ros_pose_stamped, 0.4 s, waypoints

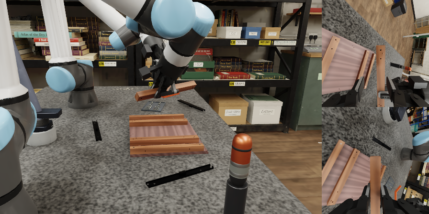R 399 -72 194, -29 59 -75, -40 64 66, 18. L 440 42 229, 30 -64 -71, 30 -64 71, 49. Camera 337 -841 379, 9 95 -30, 100 -9 1
right_pose: {position: {x: 0.3990, y: -0.0716, z: 0.1945}, orientation: {x: 0.248, y: -0.902, z: -0.346, w: 0.065}}
right_gripper: {position: 0.0178}
left_pose: {position: {x: 0.4396, y: 0.0419, z: 0.2289}, orientation: {x: 0.902, y: 0.198, z: 0.084, w: 0.375}}
left_gripper: {position: 0.0485}

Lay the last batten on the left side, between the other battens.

right_pose: {position: {x: 0.4025, y: -0.0312, z: 0.2001}, orientation: {x: 0.201, y: -0.902, z: -0.372, w: 0.086}}
right_gripper: {position: 0.0000}
left_pose: {position: {x: 0.4396, y: 0.0421, z: 0.2285}, orientation: {x: 0.901, y: 0.199, z: 0.083, w: 0.376}}
